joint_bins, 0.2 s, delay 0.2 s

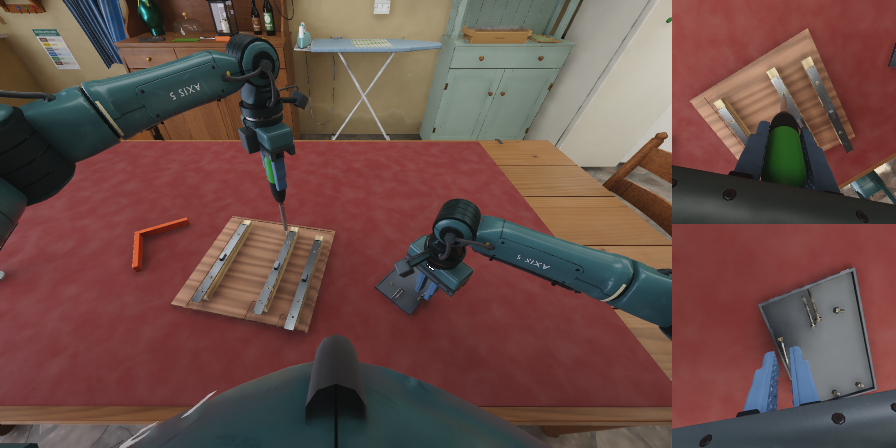R joints 54 47 -71 110 -116 90 -68, 409 -194 32, 1 0 -100, 80 60 1, 14. L joints 93 24 -85 73 -88 97 -4, 549 121 225, -1 -1 -100, -80 -59 1, 31. Torso joints 362. Base. Head 0 45. Camera 111 0 533, 71 0 -71, 0 -100 0

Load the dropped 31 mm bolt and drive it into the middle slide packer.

128 128 128 128 128 128 128 32 127 128 127 128 127 127 128 0 128 128 128 128 128 128
